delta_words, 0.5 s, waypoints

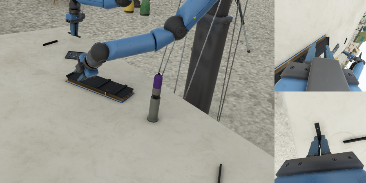R -319 686 1916, -1 100 0, -62 -1 -79, 10. L -189 643 1279, -42 72 55, -43 -69 58, 30. Base. Camera 735, 5 48 88, 100 -9 0

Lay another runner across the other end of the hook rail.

R right 54 up 51 near 169 tipnear 14 ccw 22 tipleft 7 close 10 L near 1 tipaway 0 B500500500
